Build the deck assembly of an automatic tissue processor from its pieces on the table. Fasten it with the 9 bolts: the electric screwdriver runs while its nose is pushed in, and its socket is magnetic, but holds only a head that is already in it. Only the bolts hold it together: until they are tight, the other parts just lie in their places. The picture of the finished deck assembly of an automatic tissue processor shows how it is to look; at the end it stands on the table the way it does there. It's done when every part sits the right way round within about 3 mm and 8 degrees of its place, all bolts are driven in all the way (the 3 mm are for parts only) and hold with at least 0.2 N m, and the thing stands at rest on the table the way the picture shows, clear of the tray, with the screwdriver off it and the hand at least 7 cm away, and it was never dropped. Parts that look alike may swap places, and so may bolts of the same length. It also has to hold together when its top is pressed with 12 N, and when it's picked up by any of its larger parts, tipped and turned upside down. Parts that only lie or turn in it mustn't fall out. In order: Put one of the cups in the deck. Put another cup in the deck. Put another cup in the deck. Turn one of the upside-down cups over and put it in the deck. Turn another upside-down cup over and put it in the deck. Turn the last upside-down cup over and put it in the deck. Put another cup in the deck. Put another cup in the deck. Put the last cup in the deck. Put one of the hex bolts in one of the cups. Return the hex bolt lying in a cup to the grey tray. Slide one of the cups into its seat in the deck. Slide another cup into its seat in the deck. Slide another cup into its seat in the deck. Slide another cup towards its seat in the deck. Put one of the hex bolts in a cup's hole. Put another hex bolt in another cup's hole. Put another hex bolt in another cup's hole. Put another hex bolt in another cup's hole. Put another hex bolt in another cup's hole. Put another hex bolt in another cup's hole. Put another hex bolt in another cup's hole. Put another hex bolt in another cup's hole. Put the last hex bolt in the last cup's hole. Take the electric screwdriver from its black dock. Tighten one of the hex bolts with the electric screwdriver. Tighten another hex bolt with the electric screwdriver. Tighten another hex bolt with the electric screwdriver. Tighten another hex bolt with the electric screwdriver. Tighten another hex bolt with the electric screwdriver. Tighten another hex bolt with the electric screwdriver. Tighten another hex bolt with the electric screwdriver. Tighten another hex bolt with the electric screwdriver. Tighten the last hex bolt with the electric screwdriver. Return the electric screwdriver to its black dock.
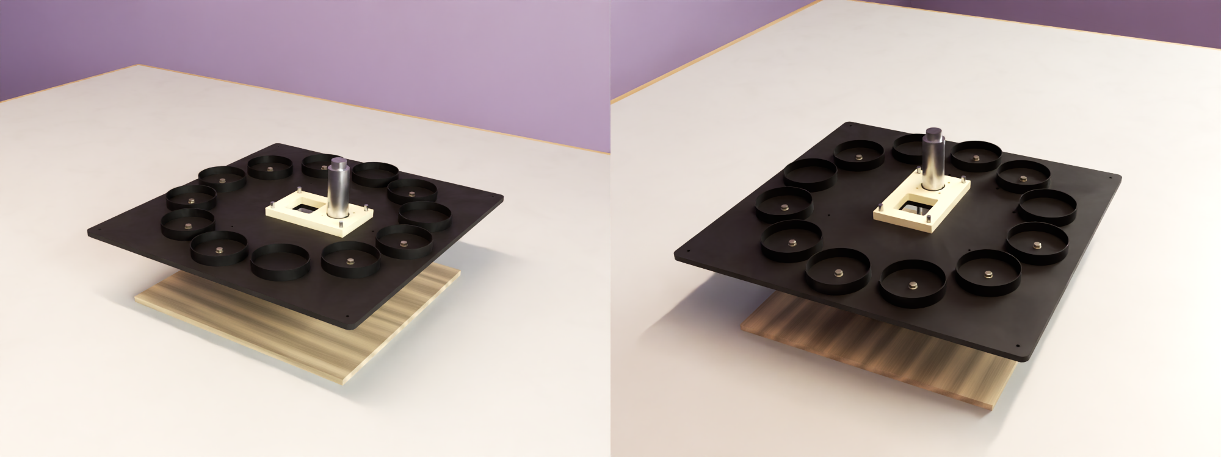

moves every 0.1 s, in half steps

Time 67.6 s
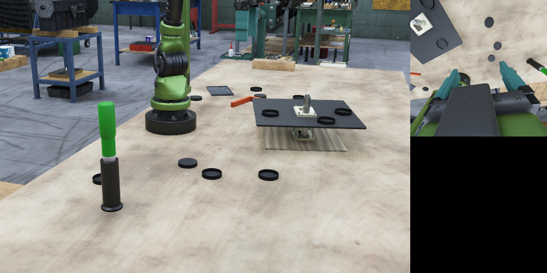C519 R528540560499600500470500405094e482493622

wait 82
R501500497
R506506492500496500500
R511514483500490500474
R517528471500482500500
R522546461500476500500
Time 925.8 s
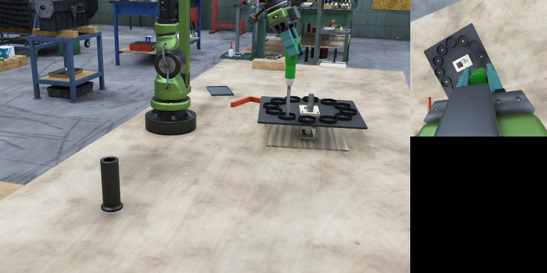C519 R567555593541589482458502409037e471492632

R498486501
R497476499
R501472497
R511472494
R523480488500502500500
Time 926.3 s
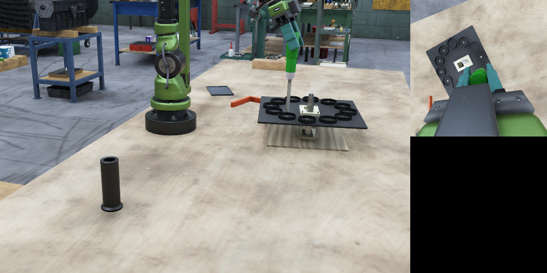C519 R567550592541589482458501409037e472492632

R537488479500504500500
R546498474500506500500
R548504473500506500500
R535508479
R521512488499502498500
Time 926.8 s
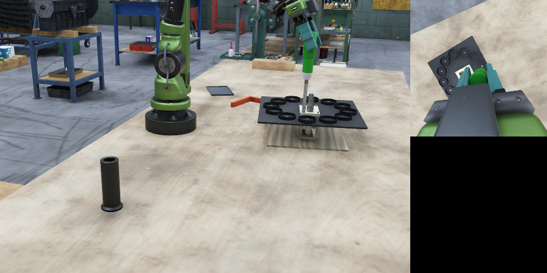C519 R578550586540590480454501411037e484493629

R509512495
R502510499
R500504500
R500502500
hold
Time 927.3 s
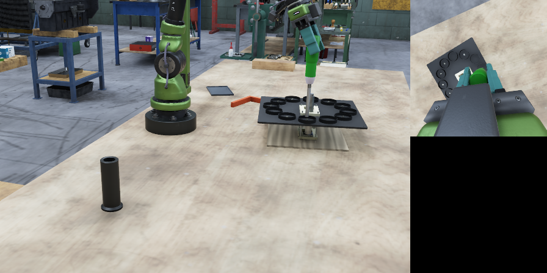C519 R580552586540589480454501411037e486493629

hold
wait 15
R502502499
R504504499502500499500
R502506499
R499506498
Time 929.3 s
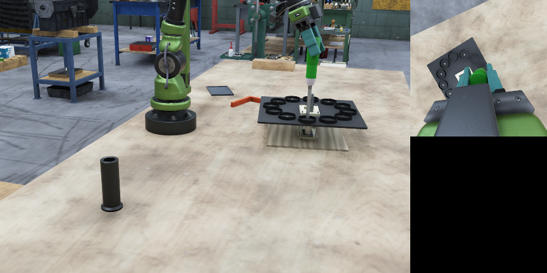C519 R580553585541589481454502411037e486493629

R500506500
R500506500
R501510502
R501512502
R503512501
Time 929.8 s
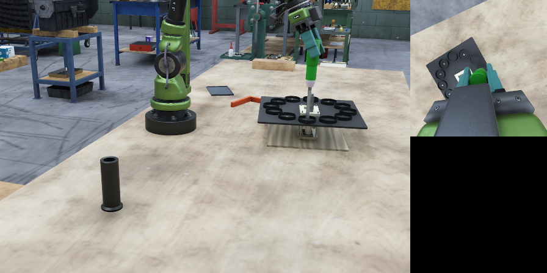C519 R580554585540589480454501411037e486493628

hold
R500510500500500500500
R500510500
R500510500
hold
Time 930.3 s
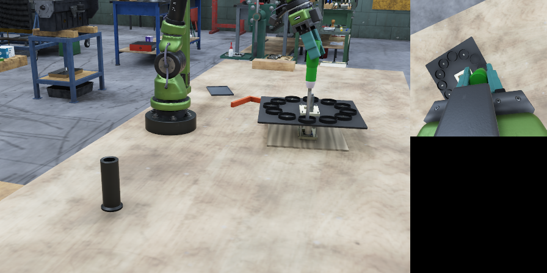C519 R580555585540589480454501411037e487493628

R500510500
hold
hold
hold
hold
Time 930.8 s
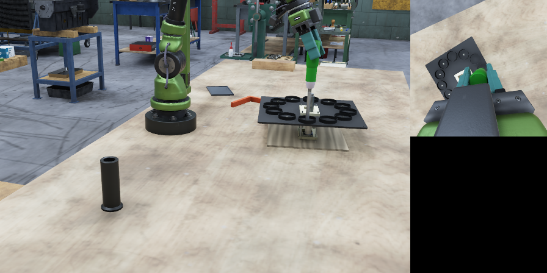C519 R580555585540589480454501411037e487493628

hold
hold
R502510499
hold
R500508500
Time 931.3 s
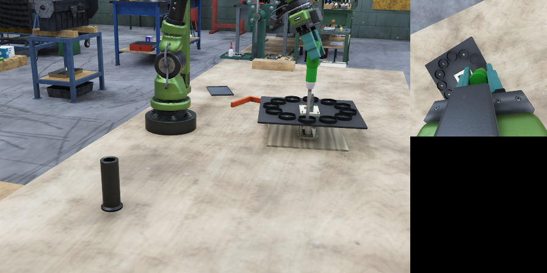C519 R580556585540590480454501411037e487493628

hold
hold
hold
hold
R500510500
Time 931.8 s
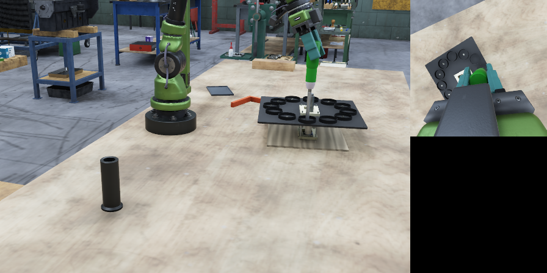C519 R580556585540589480454501411037e487493628

hold
R502508499
hold
hold
hold
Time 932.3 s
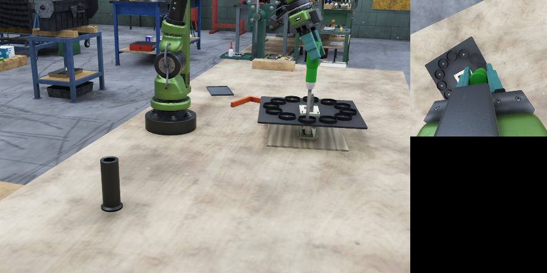C519 R580556585540590481454501411037e487493628

hold
hold
hold
hold
hold
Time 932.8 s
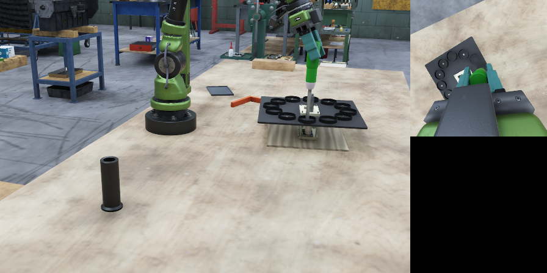C519 R580556585540590481454501411037e487493628

hold
hold
hold
hold
hold
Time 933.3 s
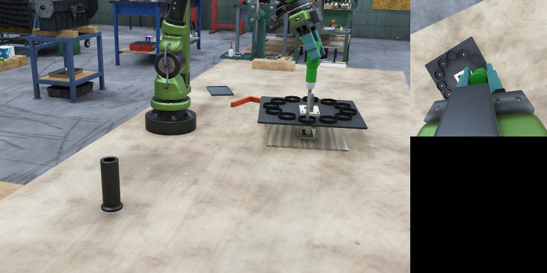C519 R580556585540590481454501411037e487493628

hold
hold
hold
hold
hold
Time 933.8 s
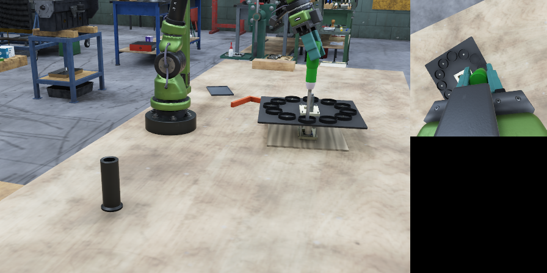C519 R580556585540590481454501411037e487493628

hold
hold
hold
hold
hold
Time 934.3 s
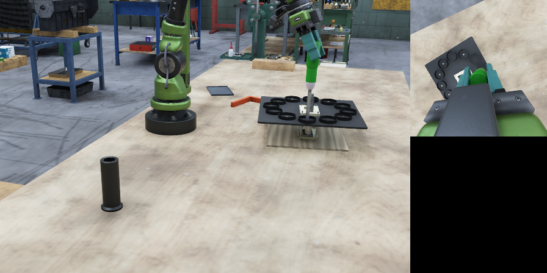C519 R580556585540590481454501411037e487493628

hold
hold
hold
hold
hold
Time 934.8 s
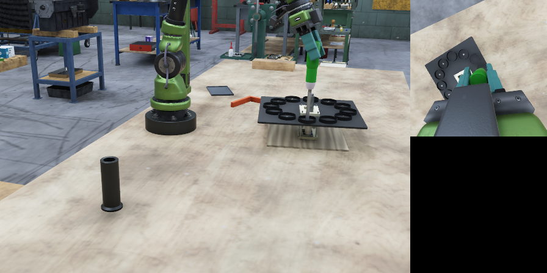C519 R580556585540590481454501411037e487493628

hold
hold
R500506500
R500502500
R500500500500498500500
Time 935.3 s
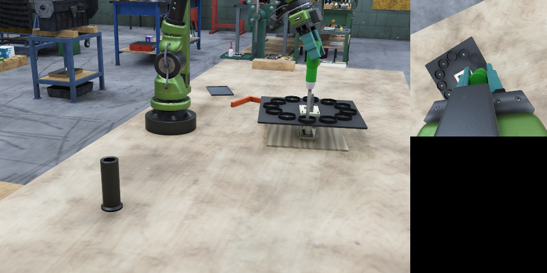C519 R580556585540590480454501411037e487493628

R501498502500492500500
R501498502500490500500
R500494500
R500488500
R499478503
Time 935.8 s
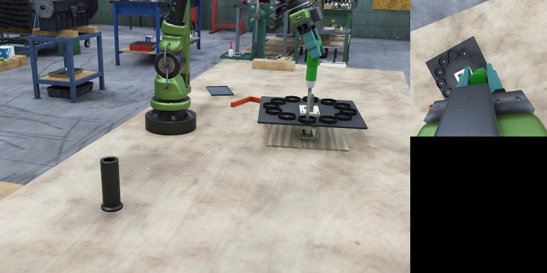C519 R580555585541590483458501409037e487493628

R503472503
R510470503
R526476508500496500500
R547484514499494498500
R566492520499492498500
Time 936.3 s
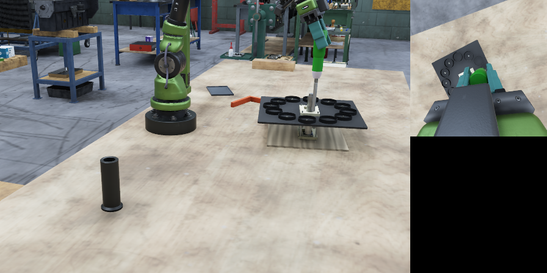C519 R585548587541590483460501408037e491494628

R580498523500490500500
R582504523500490500500
R575508521500490500500
R559508518499492498500
R538510512
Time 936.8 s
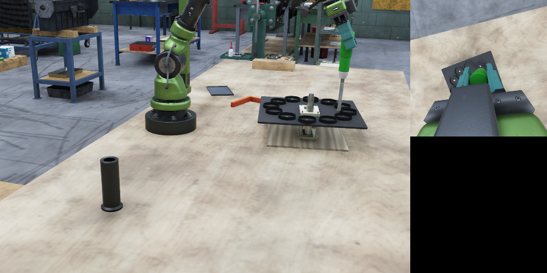C519 R606550593542590487469501405037e508501625

R520510508
R506510504500498500500
R500506500
R499502498
R500500500
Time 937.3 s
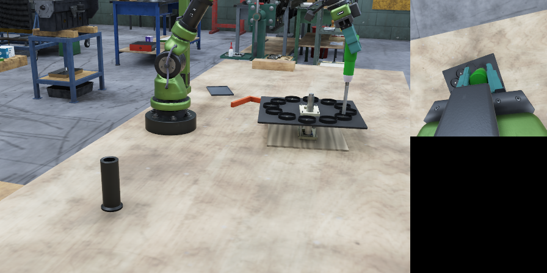C519 R609552594543589487470501405037e510502625

R498500501
hold
hold
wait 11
R500502500
R500504500
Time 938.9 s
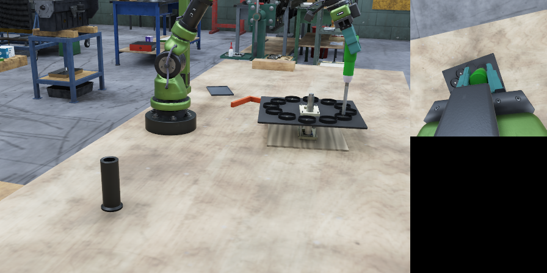C519 R609553594543589487470501405037e510501625

R501504502
R501506502
R500508500
R500506500
R500510500
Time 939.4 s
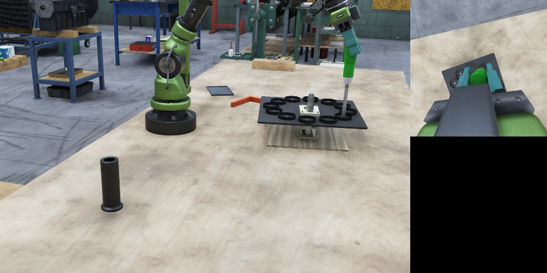C519 R609554594543589488470501405037e510502625

R500512500
R500510500
R500512500
hold
R499512498
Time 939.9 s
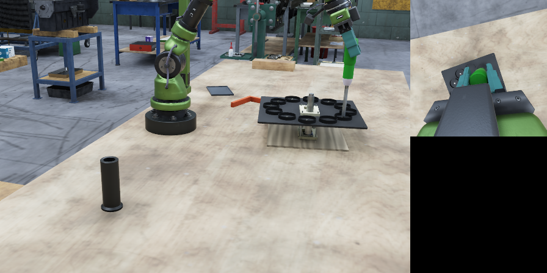C519 R609555594543589487470501405037e510501625

hold
R500510500
R500508500500500500500
hold
R501510502
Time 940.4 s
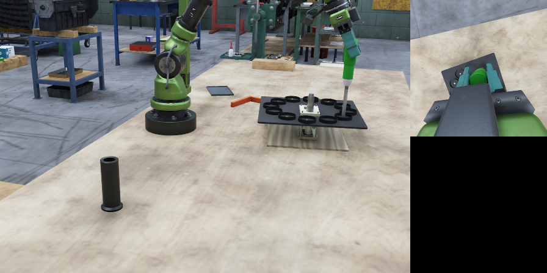C519 R609555594543589488470502405037e510501625

hold
hold
R500510500
hold
hold
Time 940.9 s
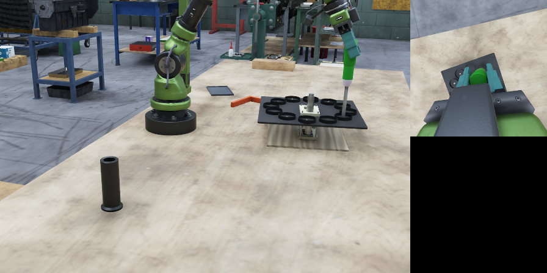C519 R609555594543589488470501405037e510501625

hold
R502510499
hold
hold
R501510502
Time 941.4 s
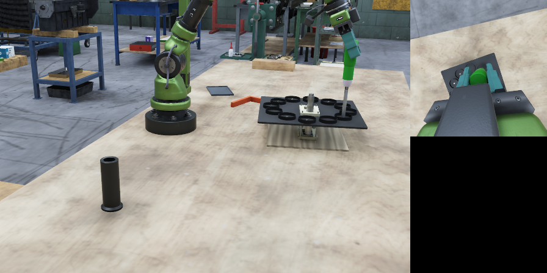C519 R609556594543589488470501405037e510502625

hold
hold
R500510500
hold
hold
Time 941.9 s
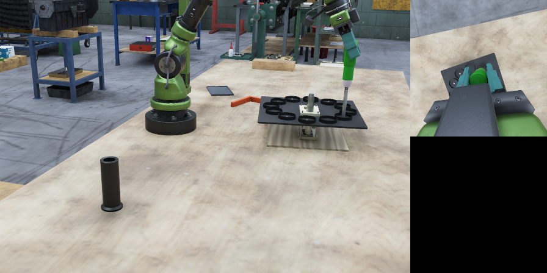C519 R609556594543589488471501404037e510501625

hold
hold
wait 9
R500506500
R500502500
R501500502500494500500
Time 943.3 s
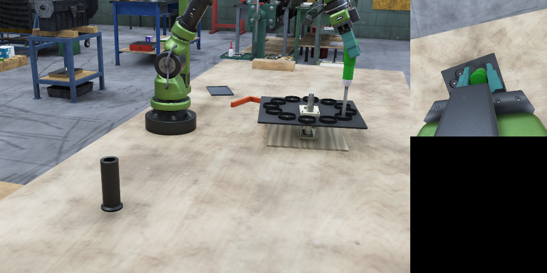C519 R609555594543589488470501405037e510501625

R501498502500490500500
R501496502
R500492500
R500484500
R501474502
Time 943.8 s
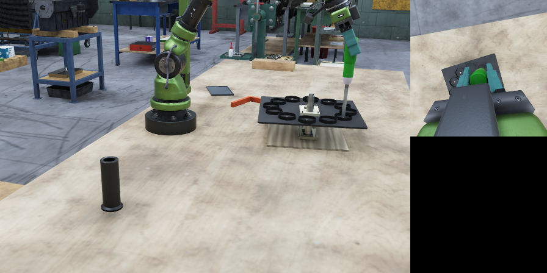C519 R609553594544589490474501403037e510501625

R502472506502498499500
R505474515
R510480535500496500500
R515488556498492501500
R518496576500490500500
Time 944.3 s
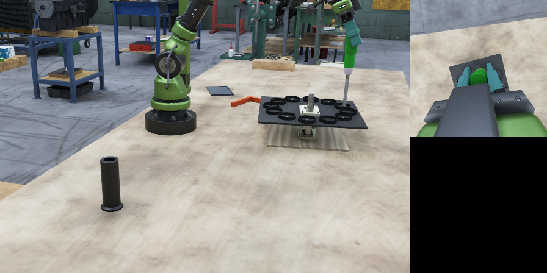C519 R612548604544589492479501402037e511502626

R520500588500490500500
R520504584500490500500
R518508570500492500500
R510512547500494500500
R505512528
